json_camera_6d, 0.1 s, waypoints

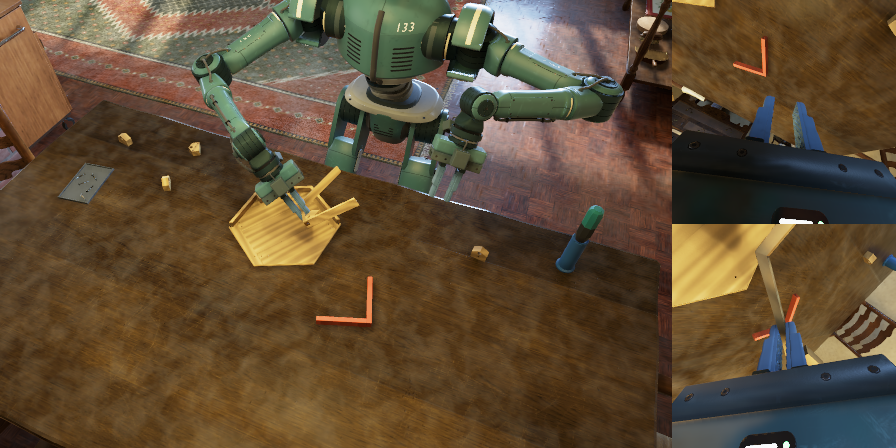R -79 -27 1262, 57 74 34, 81 -58 -10, 7. L 233 -68 1161, -29 87 41, 96 28 8, 25. Base. Camera 1111, 0 -64 -77
{"right": {"position": [-0.079, -0.027, 1.262], "rotation": [-0.122, -0.337, 0.933, 0.810, -0.578, -0.103], "gripper": 0.007}, "left": {"position": [0.233, -0.068, 1.161], "rotation": [0.045, -0.412, 0.910, 0.955, 0.284, 0.081], "gripper": 0.025}, "base": [0.000, 0.000, 0.000]}

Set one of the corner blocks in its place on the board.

{"right": {"position": [-0.084, -0.018, 1.264], "rotation": [-0.284, -0.305, 0.909, 0.807, -0.589, 0.054], "gripper": 0.000}, "left": {"position": [0.241, -0.066, 1.160], "rotation": [0.067, -0.376, 0.924, 0.971, 0.239, 0.027], "gripper": 0.025}, "base": [0.000, 0.000, 0.000]}
